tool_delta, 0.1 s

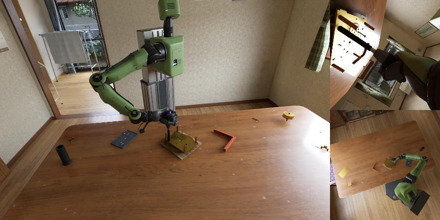R 39 500 724, 84 7 -54, 54 4 84, 0, tips 35 65 102, 20 37 68, 5 36 68, -9 34 62. Base. Camera 1440, -3 51 86, 100 6 0

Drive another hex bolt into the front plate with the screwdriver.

R502500499501499501500t499503498i501508487m500507490r499510492 B500500500
